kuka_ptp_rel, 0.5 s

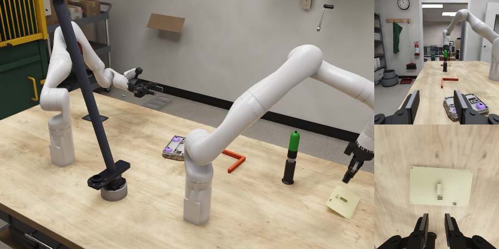R joints -42 50 26 68 -29 79 -19, 420 -746 128, 4 24 -97, -100 0 -4, 25. L joints -36 67 -28 91 -57 79 146, 539 193 200, 0 -100 0, -100 0 0, 52. Camera -912 -861 917, 77 46 -45, 52 -85 2

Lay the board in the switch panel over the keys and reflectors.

R: PTP_REL {A1 -2.92, A2 5.30, A3 -0.49, A4 -3.76, A5 -1.72, A6 -0.23, A7 -0.83}
